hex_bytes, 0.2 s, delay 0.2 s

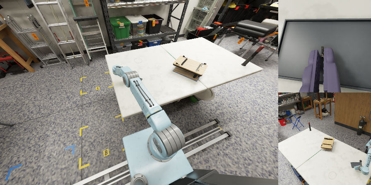R -56 669 683, 80 57 -18, -22 0 -98, 7. Base. Camera 686, 0 78 62, 100 0 0

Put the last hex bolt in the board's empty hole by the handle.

81D8027E8800800800E32800800800
